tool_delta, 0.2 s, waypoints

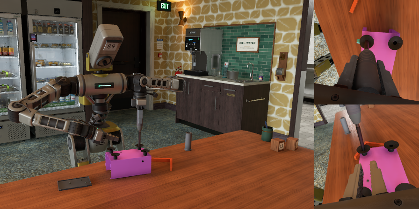R -203 466 1423, 84 36 41, 45 -4 -89, 14. L -84 386 1493, -2 100 0, 21 0 -98, 32. Base. Camera 1411, 0 20 98, 100 -2 0

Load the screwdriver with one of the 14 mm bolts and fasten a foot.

R499500501 L500500506499500500490 B500500500
